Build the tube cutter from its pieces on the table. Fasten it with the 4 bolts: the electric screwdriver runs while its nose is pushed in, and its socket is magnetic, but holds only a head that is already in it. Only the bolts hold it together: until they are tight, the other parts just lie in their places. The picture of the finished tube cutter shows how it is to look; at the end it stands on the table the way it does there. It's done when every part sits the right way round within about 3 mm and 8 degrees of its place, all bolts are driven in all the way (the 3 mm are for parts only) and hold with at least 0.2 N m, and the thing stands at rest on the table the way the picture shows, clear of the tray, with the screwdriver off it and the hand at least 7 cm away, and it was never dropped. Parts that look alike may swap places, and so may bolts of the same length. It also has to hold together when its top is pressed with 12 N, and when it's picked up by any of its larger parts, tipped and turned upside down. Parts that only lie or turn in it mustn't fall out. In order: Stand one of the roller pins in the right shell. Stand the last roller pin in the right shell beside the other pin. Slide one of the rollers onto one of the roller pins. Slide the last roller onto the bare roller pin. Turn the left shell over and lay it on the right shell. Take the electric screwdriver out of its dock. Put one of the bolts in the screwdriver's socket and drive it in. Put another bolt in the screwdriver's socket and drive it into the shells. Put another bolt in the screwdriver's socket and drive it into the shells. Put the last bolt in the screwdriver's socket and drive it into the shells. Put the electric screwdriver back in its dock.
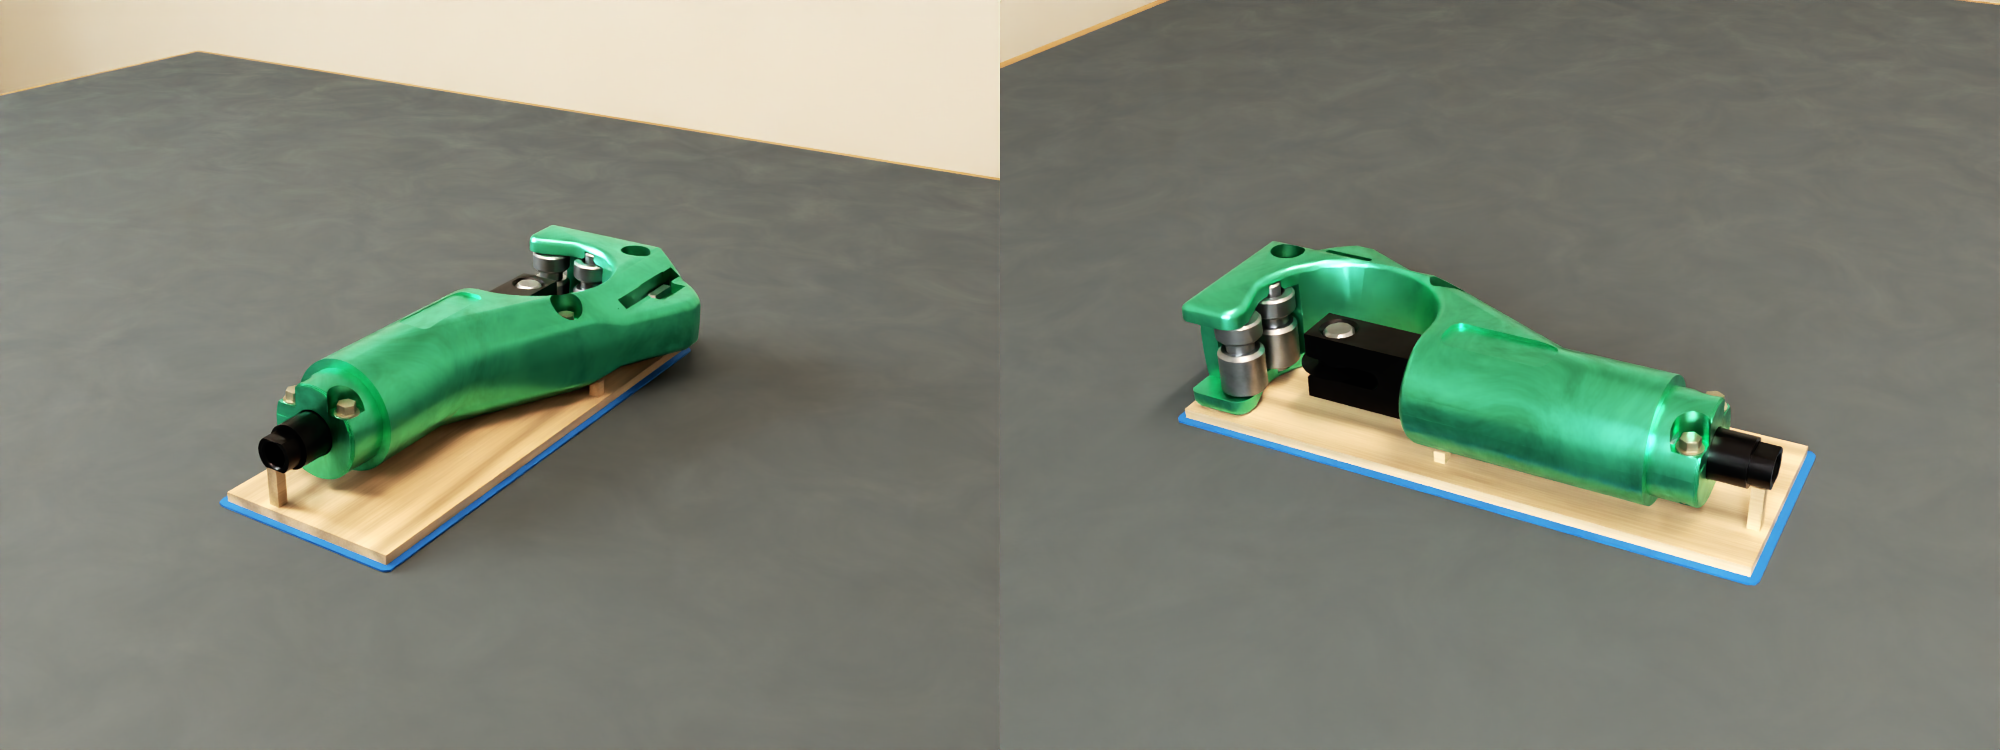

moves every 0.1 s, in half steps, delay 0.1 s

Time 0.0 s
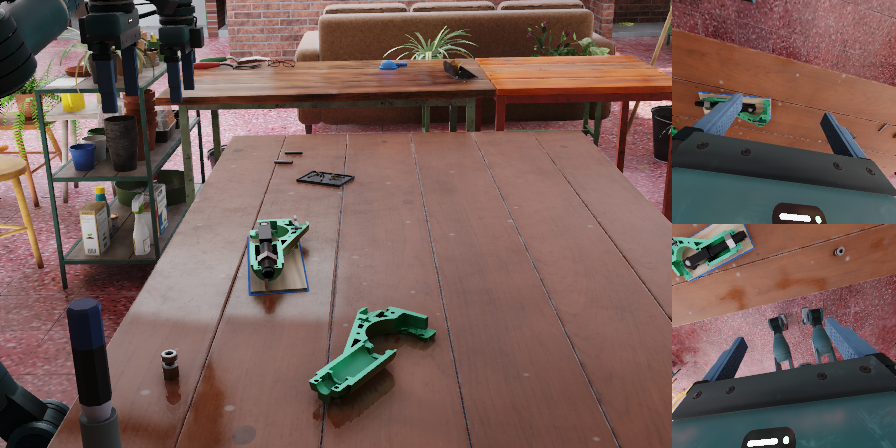C521 R418574560500600500494500400110e398545491 L425589649499600500504500600110e355531677

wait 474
B501503500
B504507500
B507512500
B510517500
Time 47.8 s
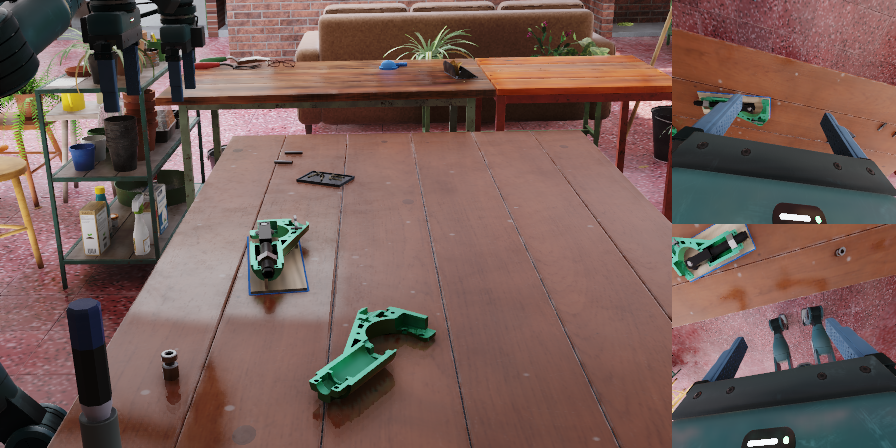C521 R419574562500600500494500400110e399545492 L426589650500600500504500600110e356531678

B513523499
B515527499
B517530499
B519533500
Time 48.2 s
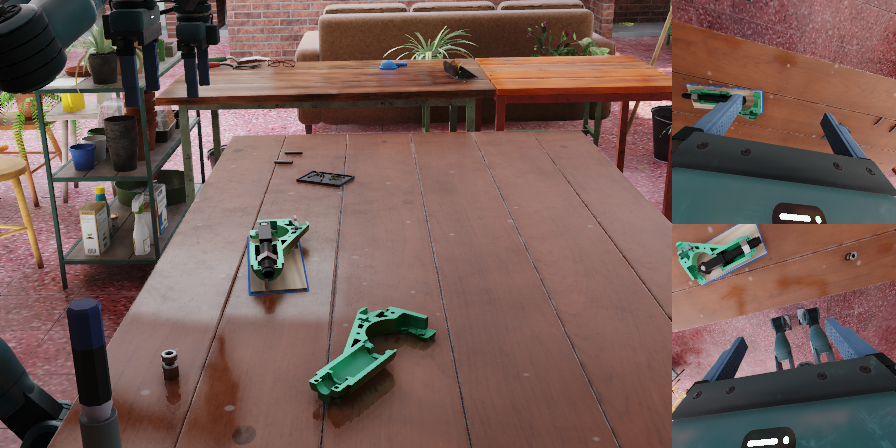C521 R425574571500600500494500400110e404545500 L433589660499600500504500600110e361531686

B520536499
B521537499
B522538499
B522538500
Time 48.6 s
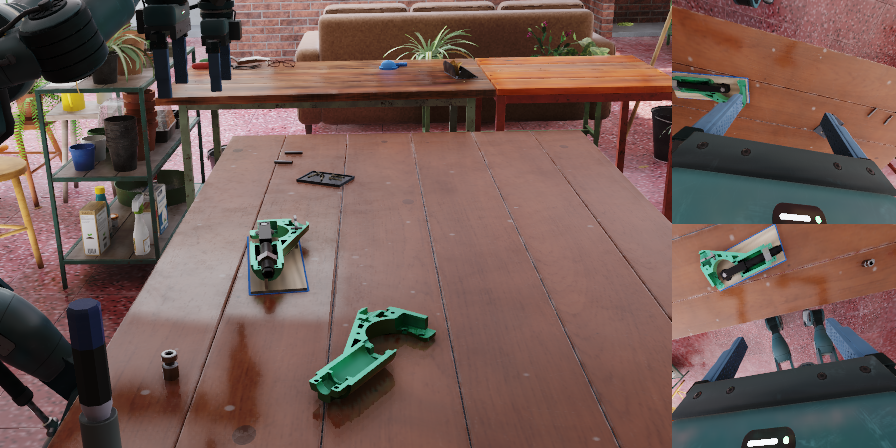C521 R434574585500600500494500400110e413545514 L442589674500600500504500600110e370531701

B521538499
B520537499
B519535499
B518532500
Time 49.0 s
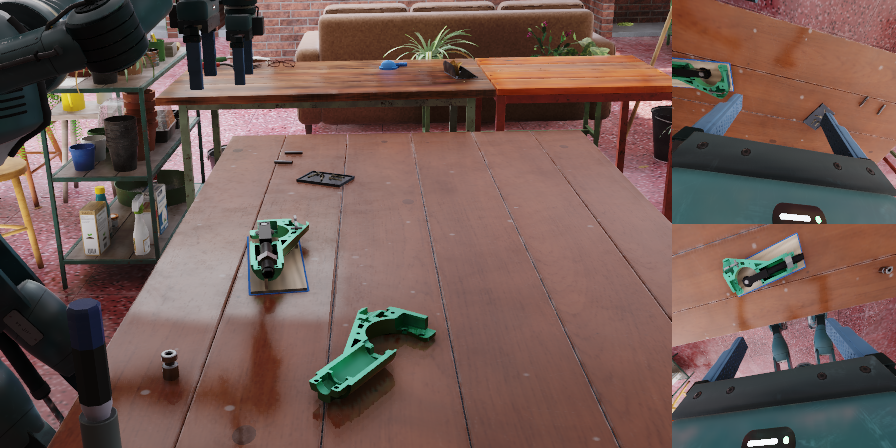C521 R444574600500600500494500400110e422545530 L452589689499600500505500600110e380531716

B517528500
B514524500
B511520499
B508516499
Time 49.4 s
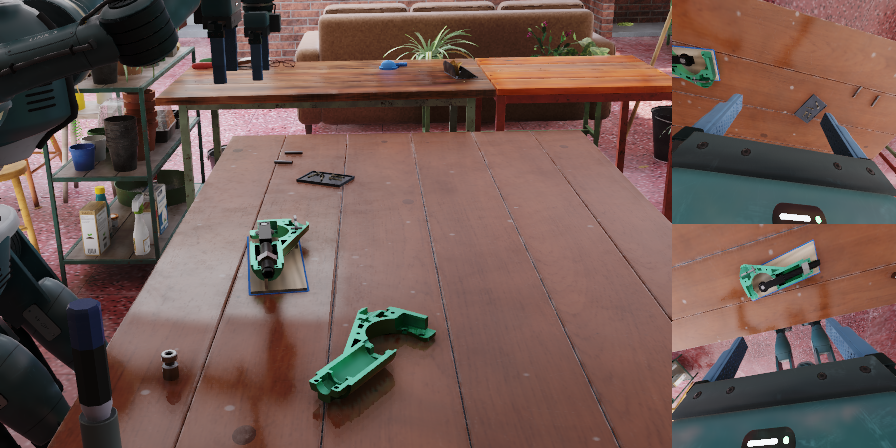C521 R451574611500600500494500400110e430545541 L459589700499600500505500600110e388531728

B506511500
hold
hold
hold
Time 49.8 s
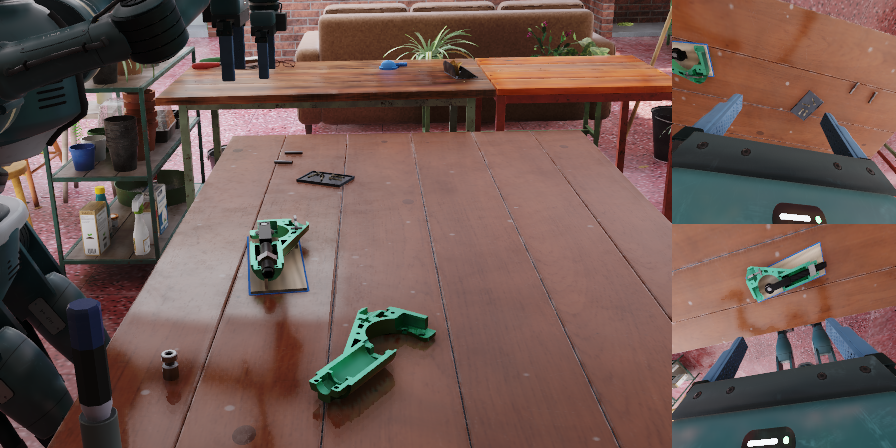C521 R453574615500600499494499400110e433545546 L461589704499600500505500600110e391531732

hold
hold
hold
hold
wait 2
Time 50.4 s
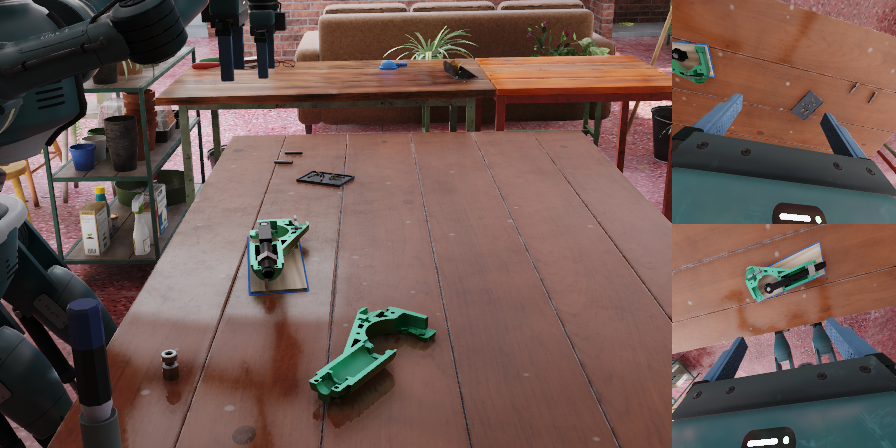C521 R453574615500600500494500400110e433545546 L461589704499600500505500600110e391531732

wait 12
L499500502500500500497
L499506506
L500512513499500497488
L500518522499500493500
L500524531500502491485
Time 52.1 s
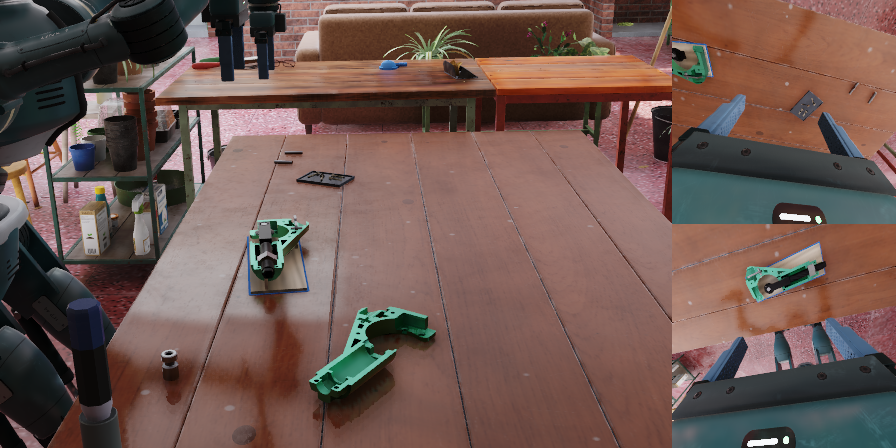C521 R453574615500600500494500400110e433545546 L461590705500600500505500600098e390532733

L501532543499502488500
L502540550500502487479
L500544554500502487500
L501546552500502487479
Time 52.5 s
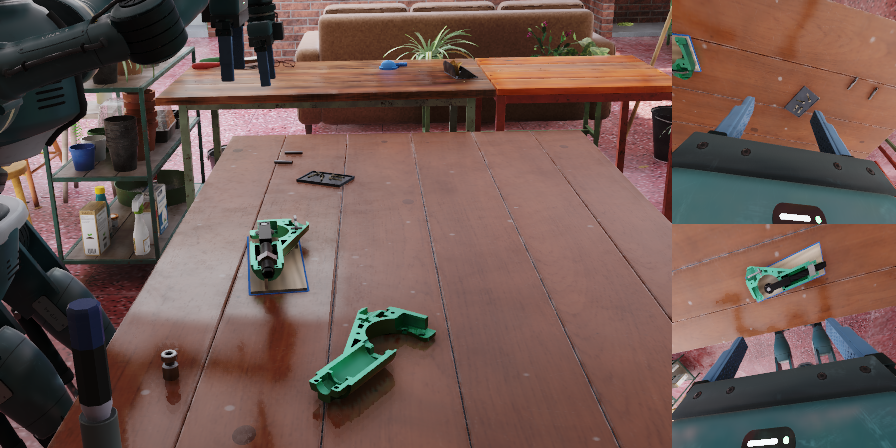C521 R453574615500600500494500400110e433545546 L461596713508600500506500600075e385540738

L499544551498502486500
L498544553498502486480
L497544555498502486500
L499546555501502485484
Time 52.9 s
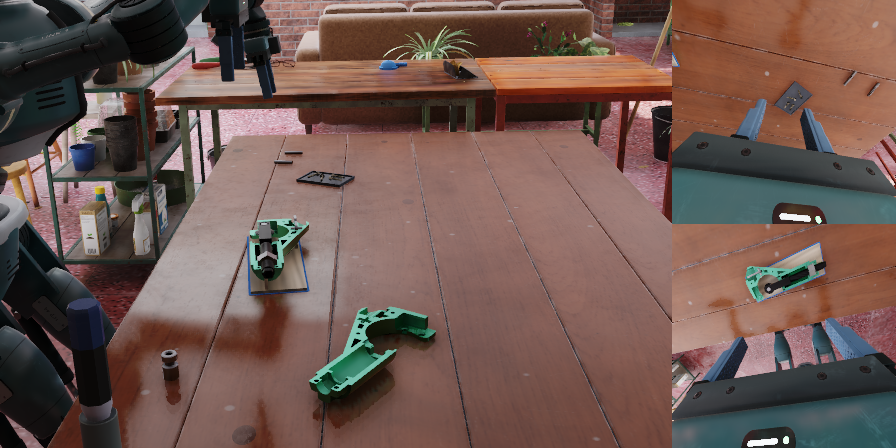C521 R453574615500600500494500400110e433545546 L461606724518598498508500600045e377555743

L501550559500502487500
L502554562500504487493
L501556568499506488500e474568494
L500560576499508488500
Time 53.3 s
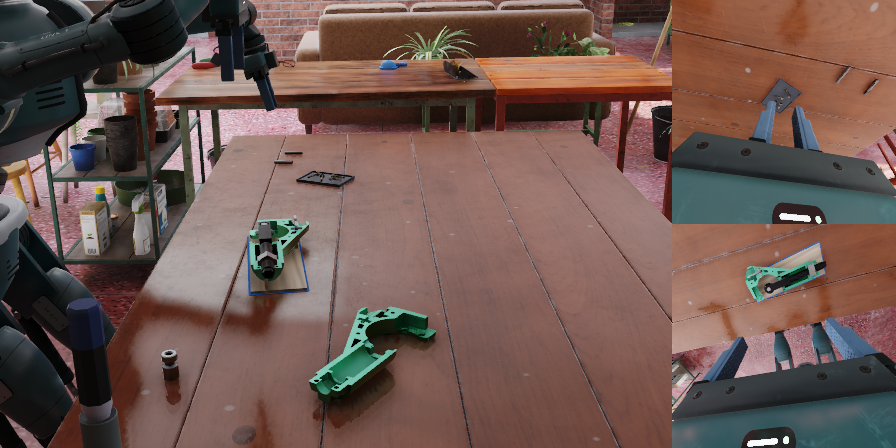C521 R453574615500600500494500400110e433545546 L461616736528596497510500600024e370574744

L499562582499510488500
L499566582498512490500
L502564584500512491500e501512498
L503558582500510491500
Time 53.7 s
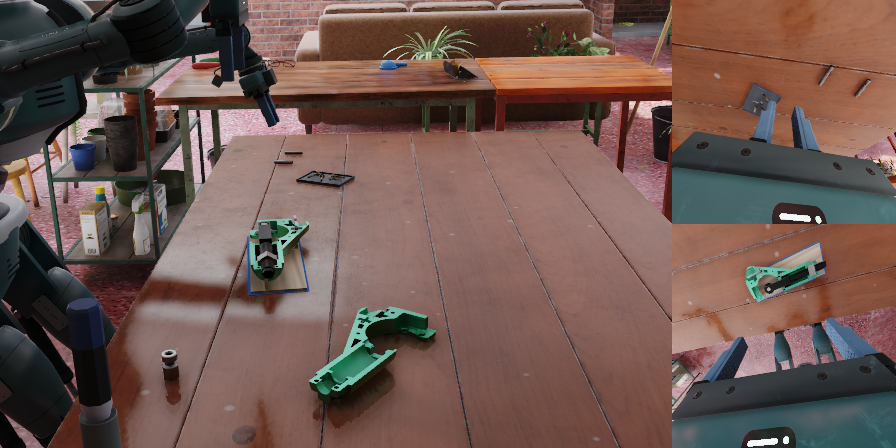C521 R453574615500600500494500400110e433545546 L461629753535593493517501599024e367584743

L502546571499508493500
L502536555499508493500
L500528536
L498520521501502498500
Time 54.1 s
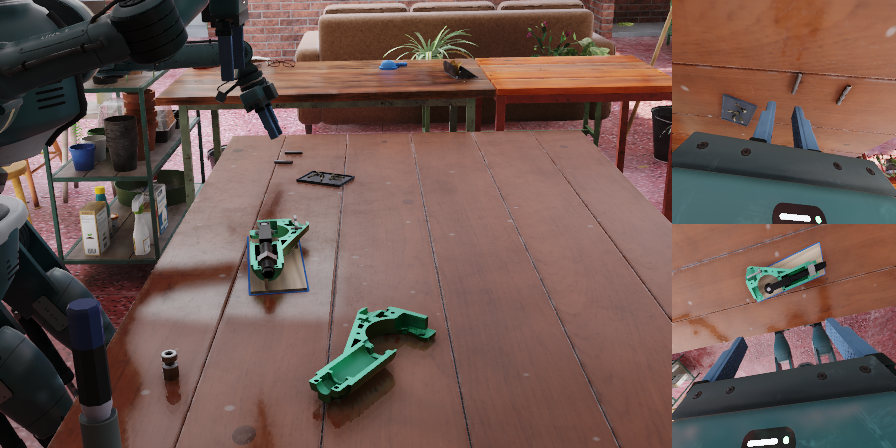C521 R453574615500600500494500400110e433545546 L461639767539591490524501597024e370585742

L500508509501502498500
hold
hold
hold
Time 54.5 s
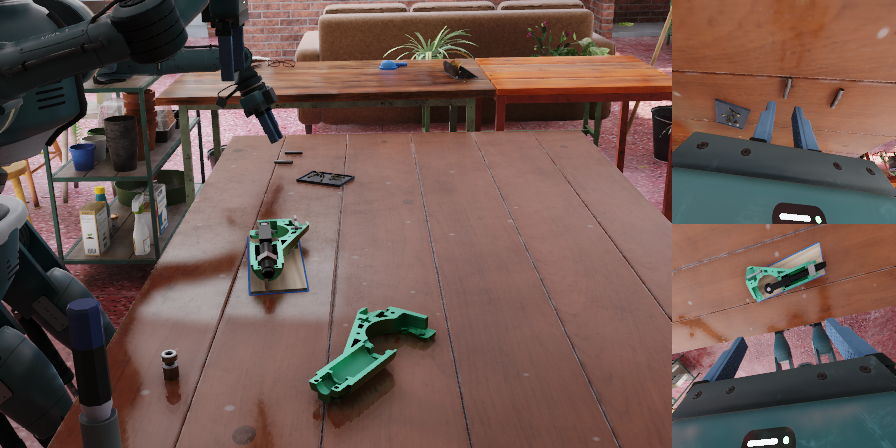C521 R453574615500600500494500400110e433545546 L461642770540591489526500597024e371587742

hold
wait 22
L500504500500498500500
L497512501
L496524503500496500500
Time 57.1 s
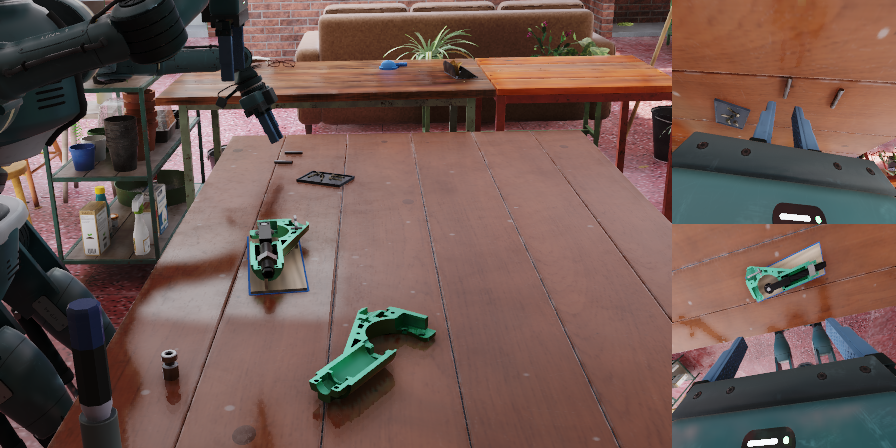C521 R453574615500600500494500400110e433545546 L461642770540591490525500597024e371587742

L496538504500492500500
L498546504500490500500
L499546502500492500500
L500540500500494500500
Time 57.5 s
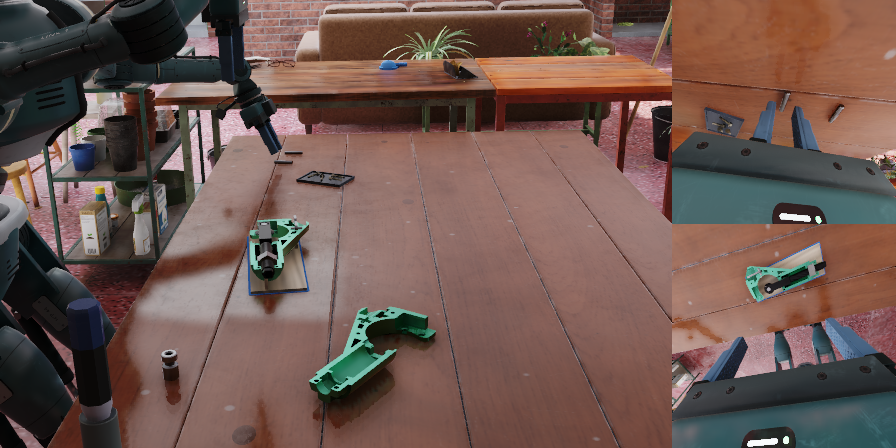C521 R453574615500600500494500400110e433545546 L460650770541591492520500598024e371590741

L501530498
L503520499
L502512501
L500508500
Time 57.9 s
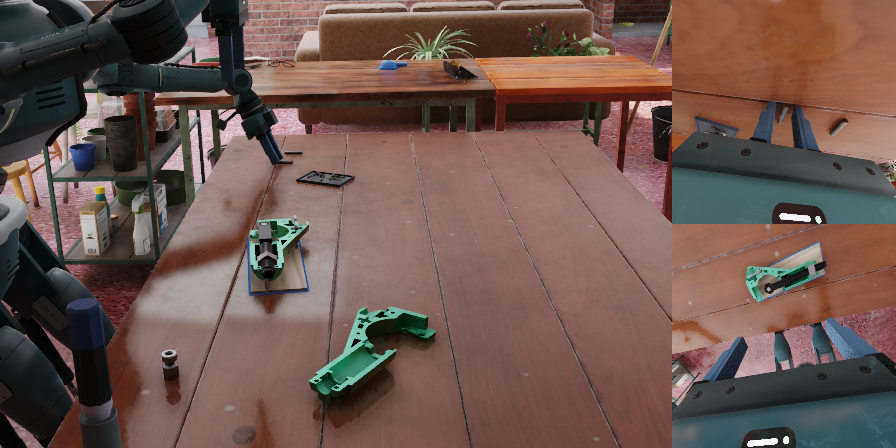C521 R453574615500600500494500400110e433545546 L460656770541591492518500598024e372594739

hold
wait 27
L500506500500500500476
hold
hold
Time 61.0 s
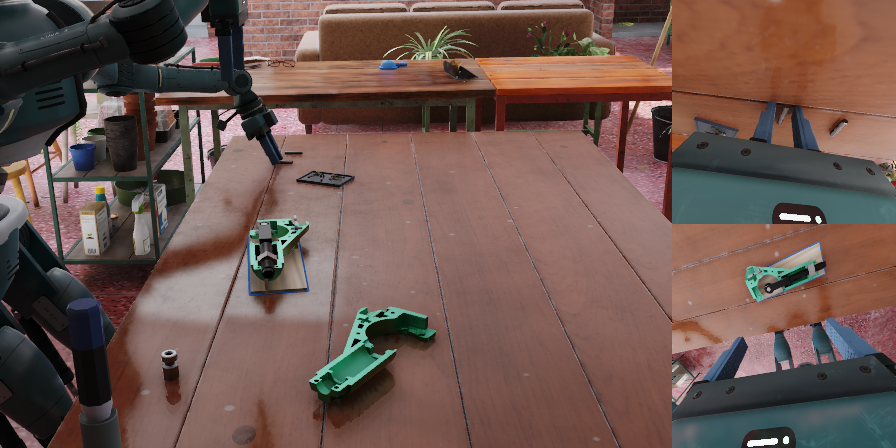C521 R453574615500600500494500400110e433545546 L460656770541591493518500598023e372594739

hold
hold
hold
hold
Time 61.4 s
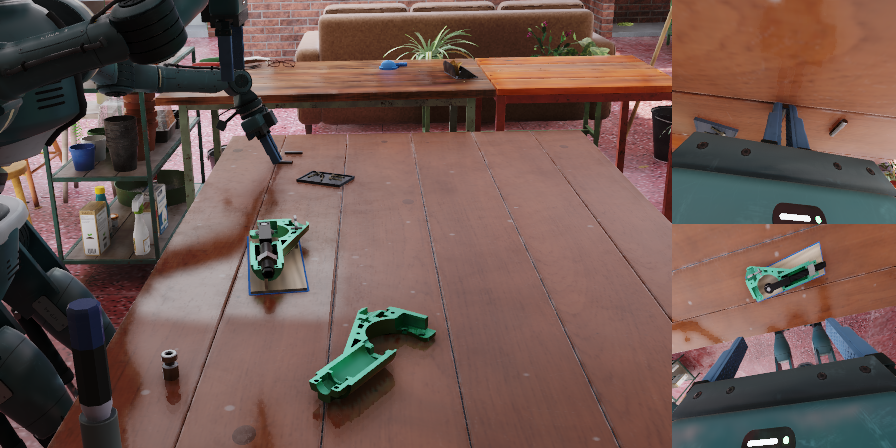C521 R453574615500600500494500400110e433545546 L460656770541591493518500598008e372594739

L500500500
L500492500
L499478497501500503500
L497462492502500505500
L497458480502498510500
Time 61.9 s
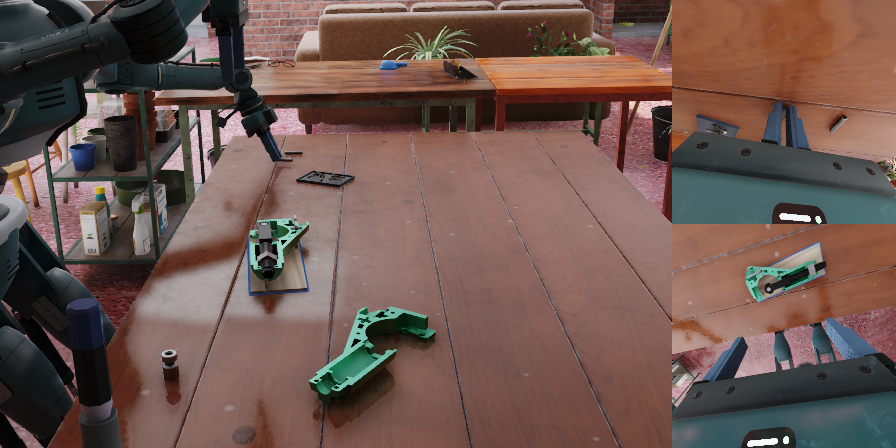C521 R453574615500600500494500400110e433545546 L460653770540591493518500598008e371593740

L498458468501496516500e502456514
L497468453503494524500
L497476440505492530500
L497488431503490533500
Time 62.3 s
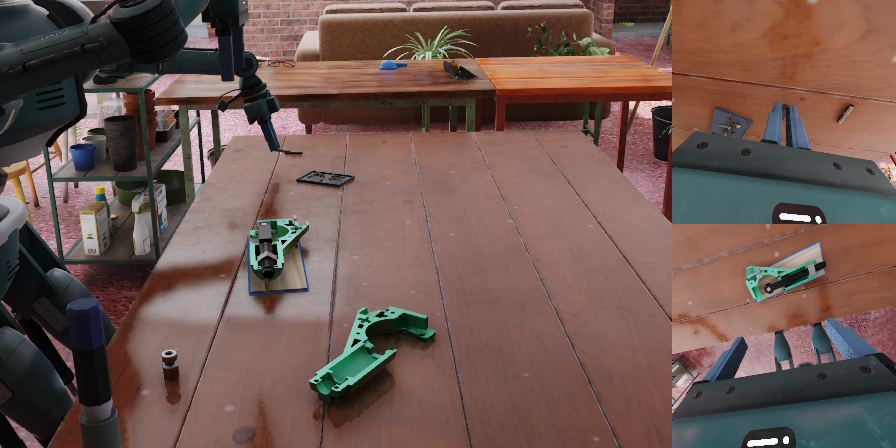C521 R453574615500600500494500400110e433545546 L460646762528596496515500599008e372585742

L498496429503490535500
L499498428503490538500
L496496428503492538500
L496494428502492537500
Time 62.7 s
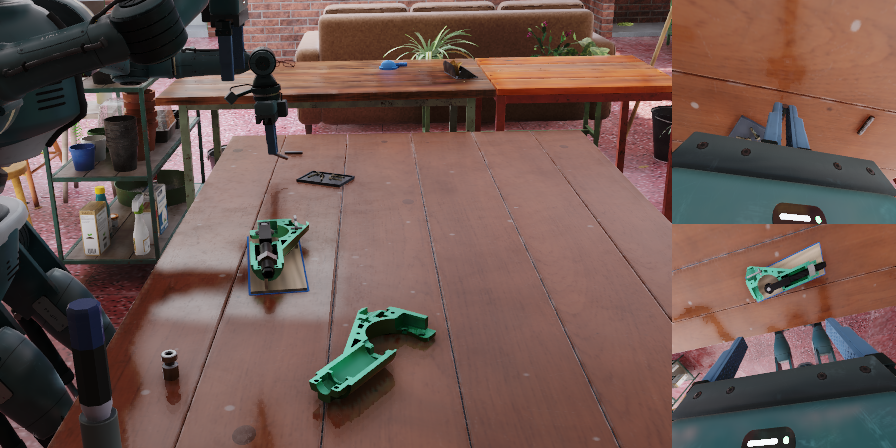C521 R453574615500600500494500400110e433545546 L459645748502600500507500600008e380588740

L492494427502490537500
L494492428502490537500e563520465
L495492426501490538500e564506467
L498490429500490536500e565494470
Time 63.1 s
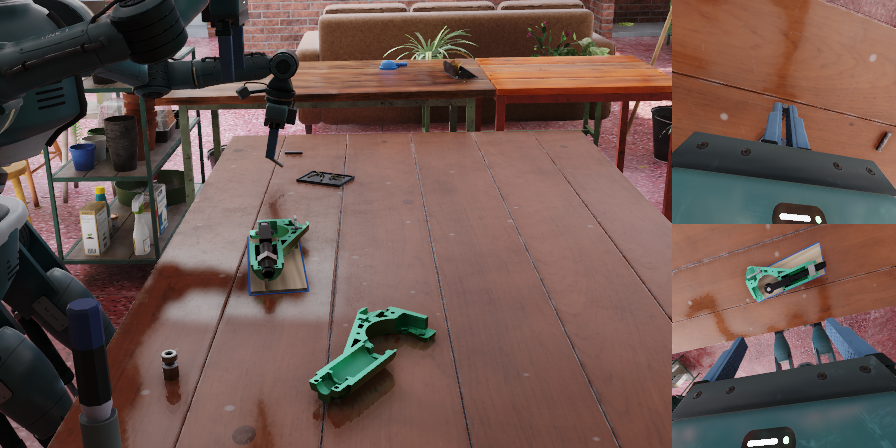C521 R453574615500600500494500400110e433545546 L458643733476597501501499600008e393594733

L498490429498492535500e559476476
L498488429497492532500e560454479
L499490428497490532500e562448475
L499490428497486532500e560452470
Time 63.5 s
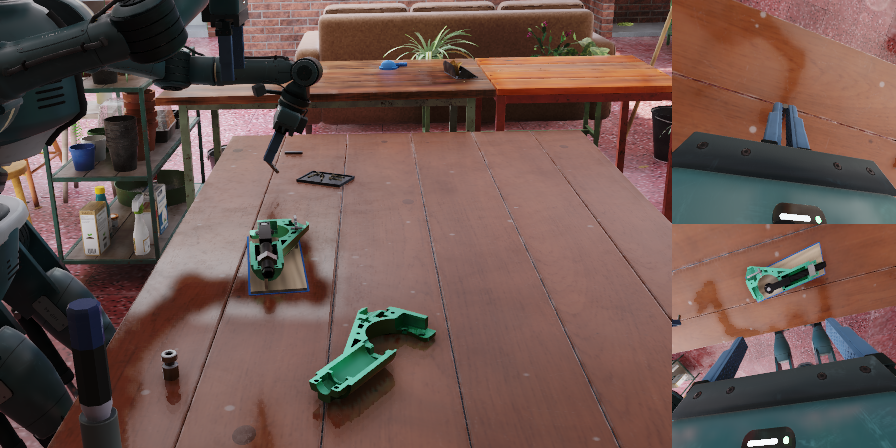C521 R453574615500600500494500400110e433545546 L458641718453588498495499600008e406590728

L498490429496482529500e551464470
L497488431496476525500e540476473
L499490428496472521500
L499492426495470518500e521502477
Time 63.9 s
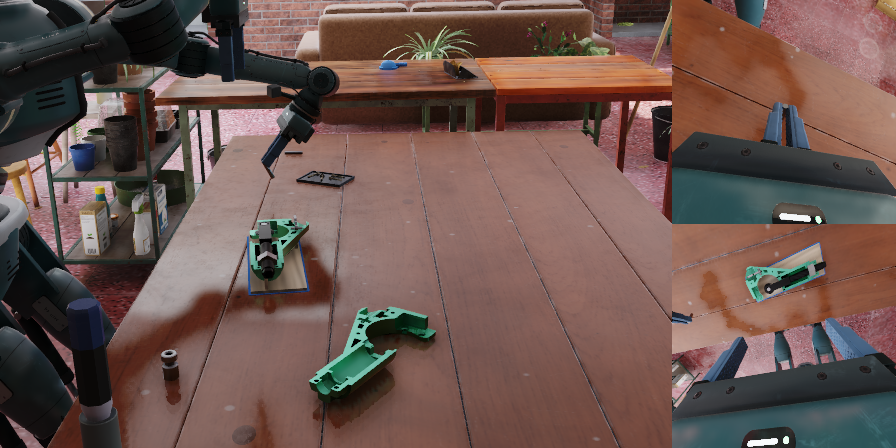C521 R453574615500600500494500400110e433545546 L457639703437577488480499598008e417582722

L502494425495468515500
L505494424495464513500
L504496426494464512500
L504494426492466512500
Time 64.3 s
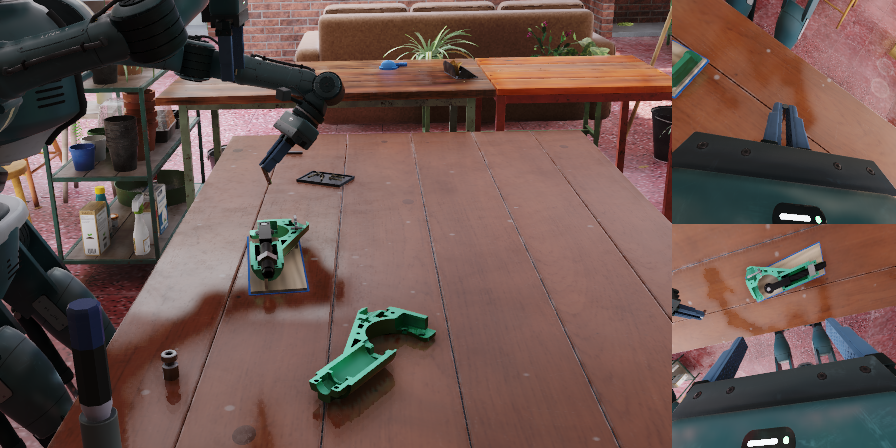C521 R453574615500600500494500400110e433545546 L458638687435569470457499590008e420583718

L506492427492464512500
L508490428492464512500
L507490429490464511500e493510505
L507492429490466511500
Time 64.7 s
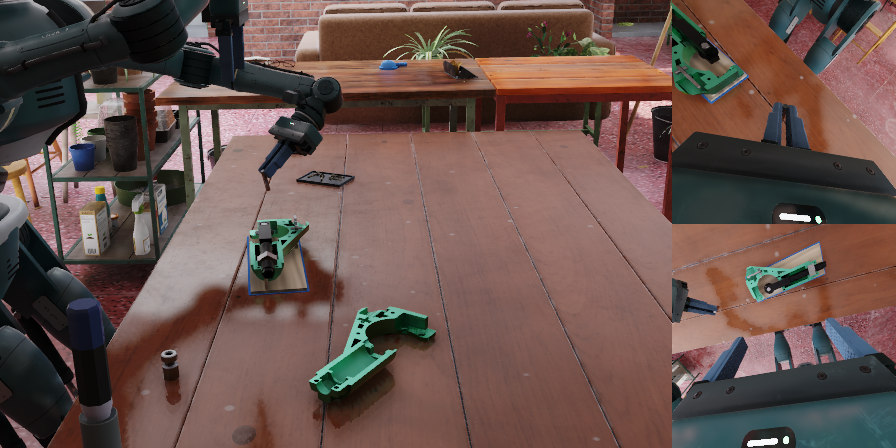C521 R453574615500600500494500400110e433545546 L459636672439562450436499577008e420587717

L507492429488466510500
L510490427488464510500
L509490428489464508500
L509492428487464507500
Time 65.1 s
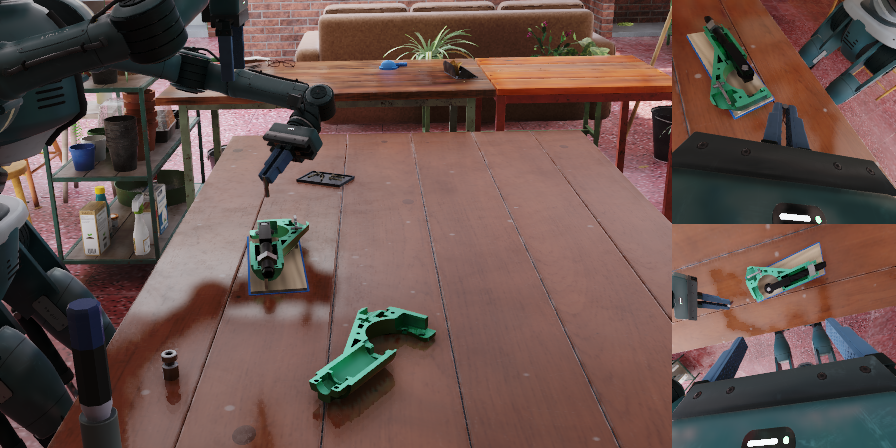C521 R453574615500600500494500400110e433545546 L460634657450553432419499558008e418589718

L507494432486466506500e482512513
L507494438488468505500
L506494449491474504500
L506494461492480503500
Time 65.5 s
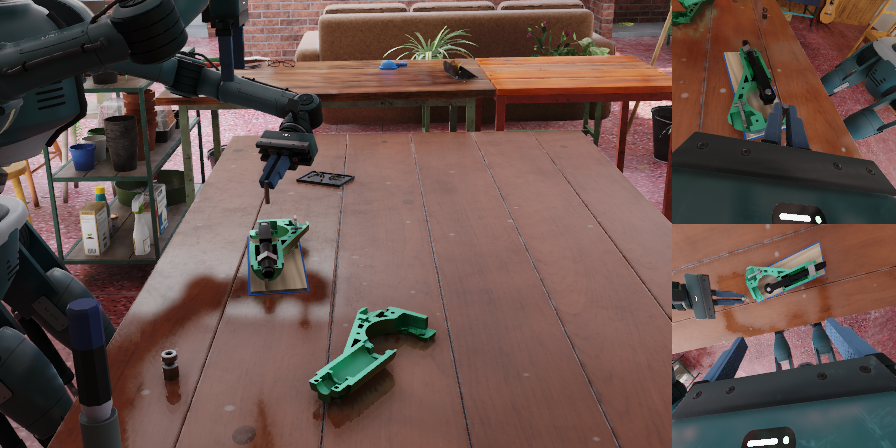C521 R453574615500600500494500400110e433545546 L462633643466545418408499538008e415592720

L505496473495486502500
L504496484496492500500
L501498494498496499500
hold
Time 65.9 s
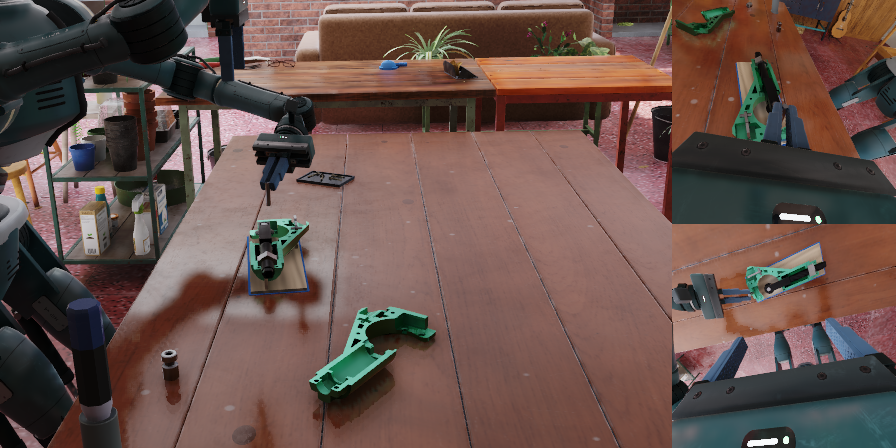C521 R453574615500600500494500400110e433545546 L463632638473541413405499530008e413594721

hold
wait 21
L501504498
L502510496
L503522495
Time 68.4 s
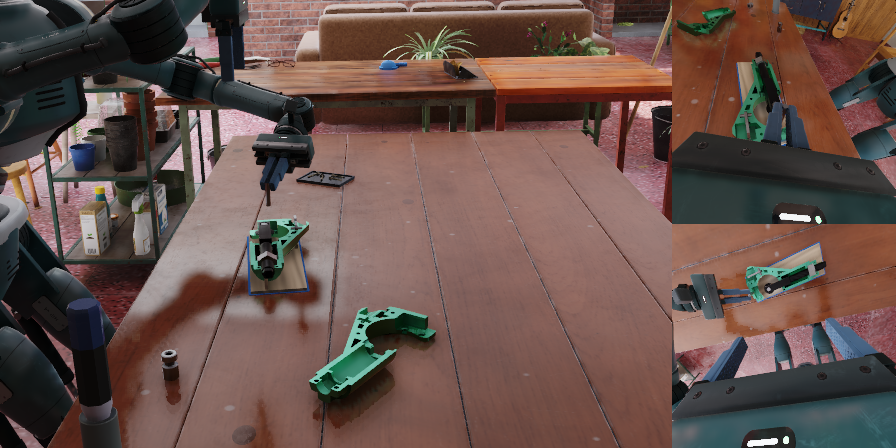C521 R453574615500600500494500400110e433545546 L463632638473542413404499530008e413594721

L504534496
L504542496
L503542495
L500534496
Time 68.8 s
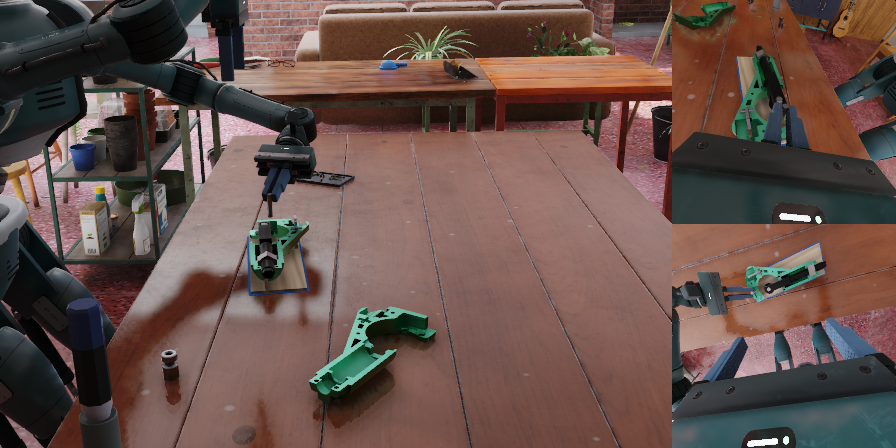C521 R453574615500600500494500400110e433545546 L463638637473542413404499530008e414597718

L501522498
L502516501
L499514502
L499512502
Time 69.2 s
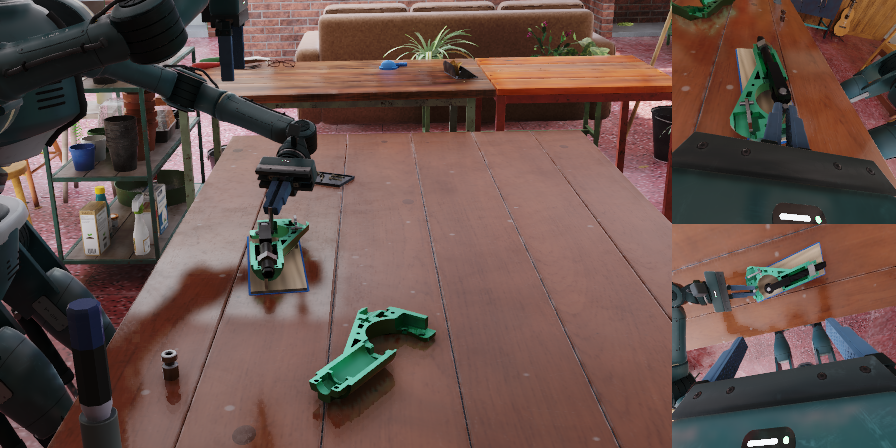C521 R453574615500600500494500400110e433545546 L464644636473542413404499530008e414599716

L501510503
L501508503
L501508503
hold
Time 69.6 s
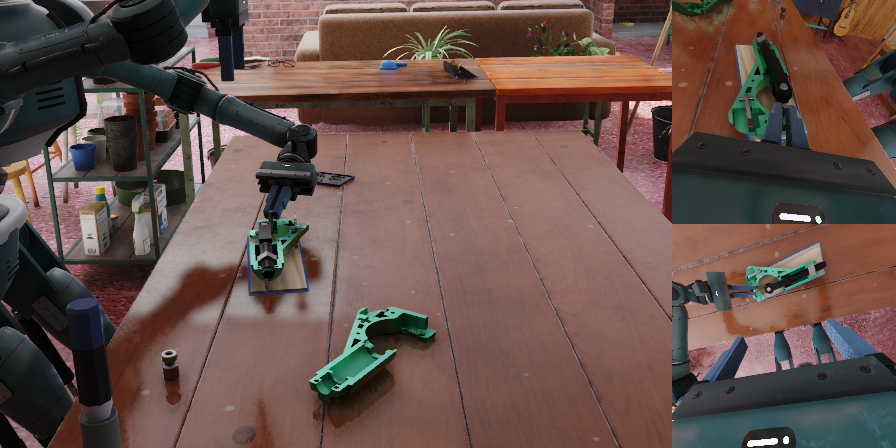C521 R453574615500600500494500400110e433545546 L464646637473541413405500530008e414600716

L500504500
hold
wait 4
L500504500502500501506
hold
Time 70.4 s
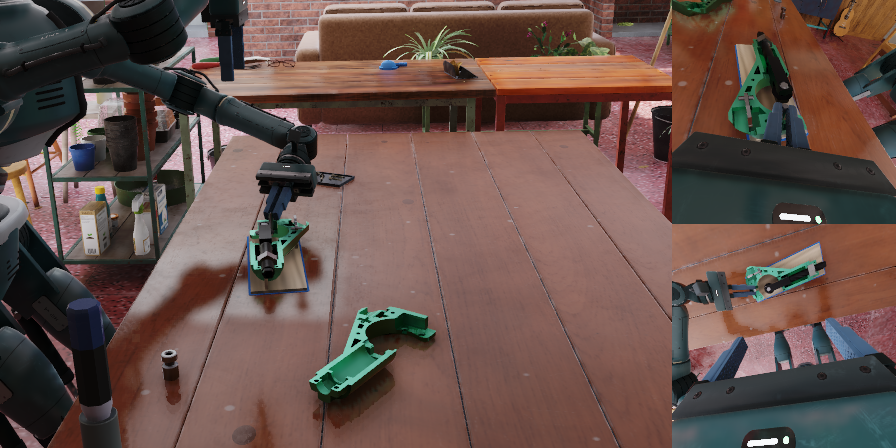C521 R453574615500600500494500400110e433545546 L464646637473541413404499530008e414601716

L500504500501500498515
L500502500501500498504
hold
L502496501500500500493
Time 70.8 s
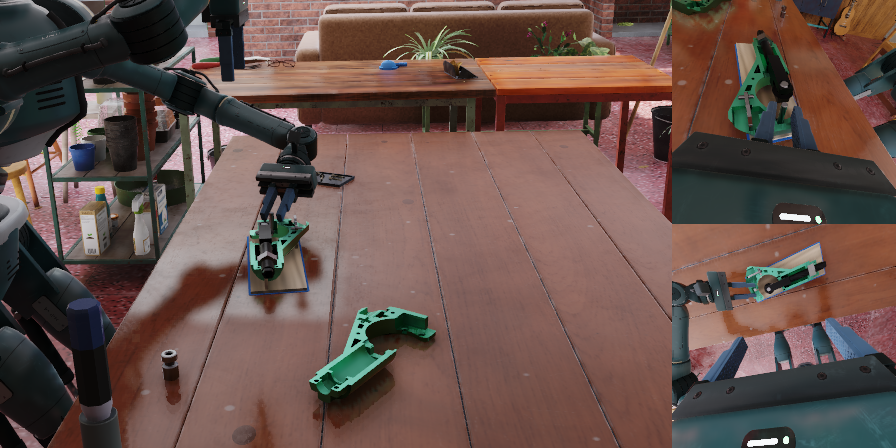C521 R453574615500600500494500400110e433545546 L464647637473542413404500530017e414601716

L501496503
L502494510
L503490517
L509482527
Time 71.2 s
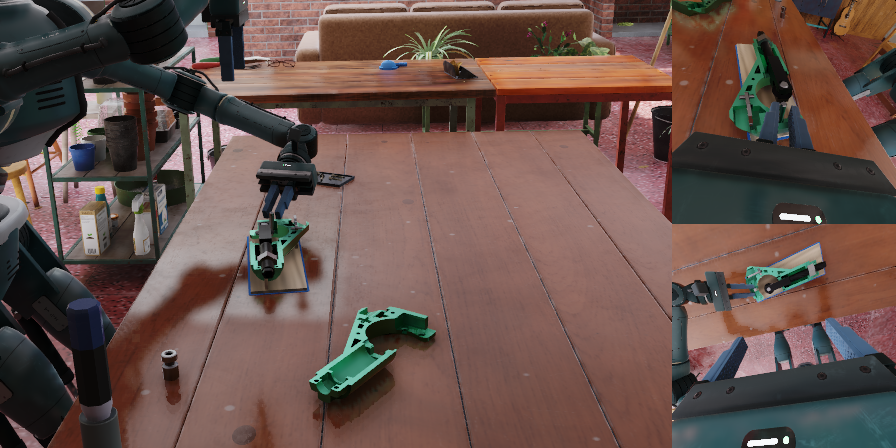C521 R453574615500600500494500400110e433545546 L464646638473542413404500530014e414600716

L511472535
L514460543e501472516
L514456547
L511460539
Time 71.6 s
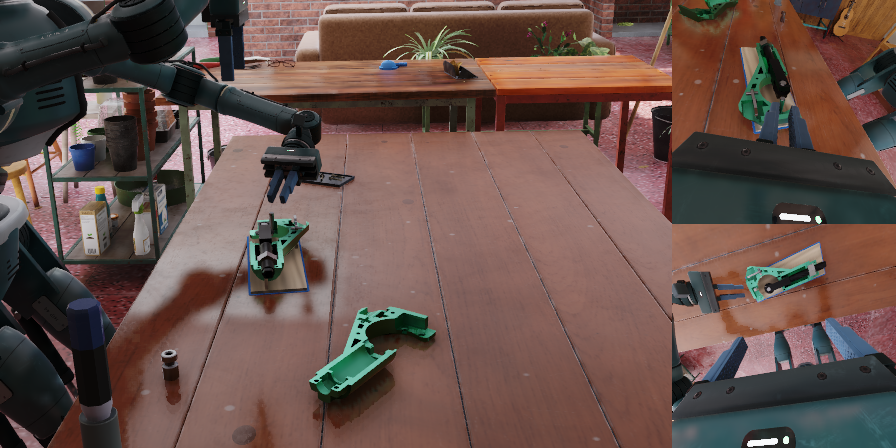C521 R453574615500600500494500400110e433545546 L466639646473542413404500530014e413597719

L509470527
L504484513
hold
hold
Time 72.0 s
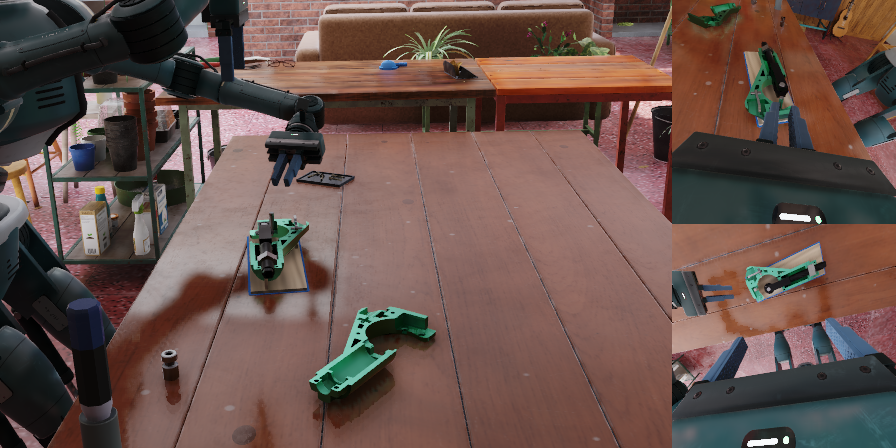C521 R453574615500600500494500400110e433545546 L468634651473542413404500530014e413593721

hold
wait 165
L501498503500500500504
L500498509502500496500
L501496521503500490500
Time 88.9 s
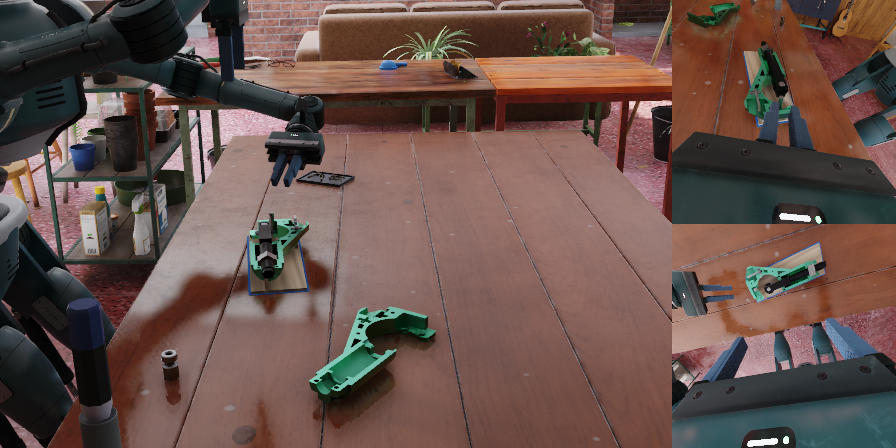C521 R453574615500600500494500400110e433545546 L468634651473542413405500530019e413593721

L498492535502500483500
L497490550502500479500
L501488565504498471500
L502488575506498467504
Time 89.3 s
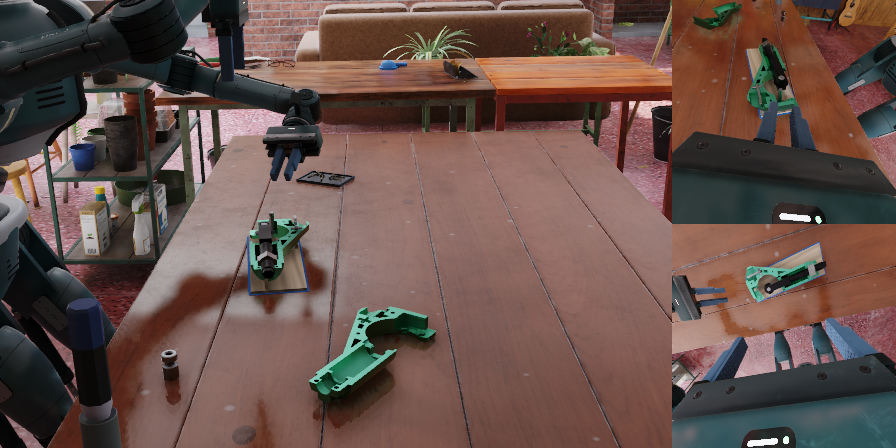C521 R453574615500600500494500400110e433545546 L468633658478546414405509530018e409591725

L502488580506498465500
L501490579507500463500
L502492580509500464500
L501494579513502466500
